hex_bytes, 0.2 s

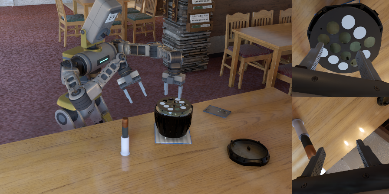R -22 721 1480, 46 76 -46, 89 -43 17, 66. L 160 762 1610, 1 100 1, 85 0 -52, 69. Base. Camera 991, 1 44 90, 100 -2 0

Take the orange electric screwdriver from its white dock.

76375985099F87AA886FC8008008008008008005FF800800800
